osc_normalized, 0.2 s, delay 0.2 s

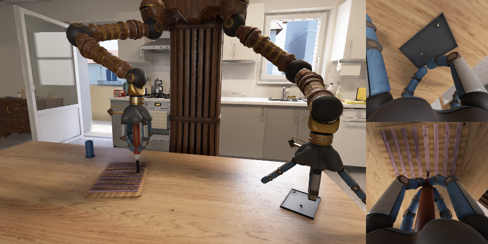R 594 -128 131, 5 -1 -100, -82 57 -5, 21, tips 0 -20 179, 21 -2 178, 2 21 177, -20 3 177. L 687 513 47, 0 -1 -100, -95 32 0, 5, tips 0 12 163, 144 0 159, 0 -12 163, -146 0 158. Base. Camera 1362 241 408, -96 -21 -20, -22 98 1

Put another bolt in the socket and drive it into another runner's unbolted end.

[0.000, -0.003, -0.015, 0.000, 0.000, 0.000, 0.94, -0.013, 0.019, -0.025, 0.012, -0.006, 0.017, 0.000, 0.011, 0.016, 0.000, 0.000, 0.000, 0.008, -0.012, -0.003, -0.001, 0.000, -0.228, 0.95, 0.000, 0.000, 0.000, 0.000, 0.000, 0.000, 0.000, 0.000, 0.000, 0.000, 0.000, 0.000, 0.000, 0.000, 0.000]
